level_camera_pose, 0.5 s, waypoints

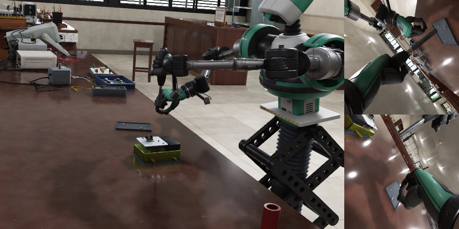R -19 468 1741, -54 84 7, -70 -40 -59, 0, tips 18 40 106, 19 53 108, 7 44 70, -10 41 62, -21 40 56. L -74 261 1608, -87 9 48, -48 -13 -87, 0, tips 35 -64 103, 20 -40 66, 5 -38 66, -10 -34 61, -22 -33 58. Base. Camera 540, 2 26 97, 100 -8 0
R495617685446584507430460441000t500500500i500500500m500500500r500500500l500500500 L482565652413509548452487413000t500500500i500500500m500500500r500500500l500500500 B500500500

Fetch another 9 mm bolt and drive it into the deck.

R500615679431572501453456423000t500502499i500498499m500500499 L482566652413510547452487413000t500500499i501494492m500492494r499492494l500493491
